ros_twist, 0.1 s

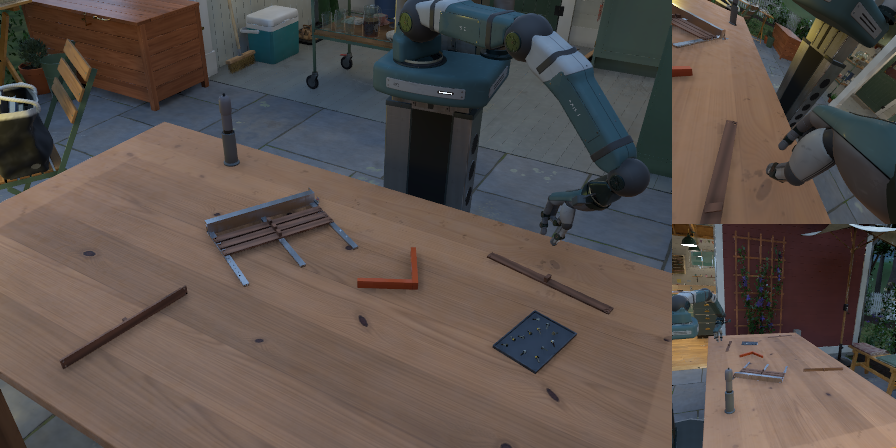R 333 428 70, 17 -18 -97, -74 -67 0, 14, tips 15 26 125, 15 67 126, 6 44 74. Base. Camera 1585 526 880, -74 -38 -55, -45 89 -1

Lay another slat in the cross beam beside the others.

twist: {linear: {x: 0.047, y: -0.037, z: 0.000}, angular: {x: 0.00, y: 0.00, z: -0.11}}
gripper: {position: 0.014}
thumb: {thumb_x: 0.000, thumb_y: 0.000, thumb_z: 0.000}
index: {index_x: 0.000, index_y: 0.000, index_z: 0.000}
middle: {middle_x: 0.000, middle_y: 0.000, middle_z: 0.000}
cmd_vel: {linear: {x: 0.000, y: 0.000}, angular: {z: 0.12}}
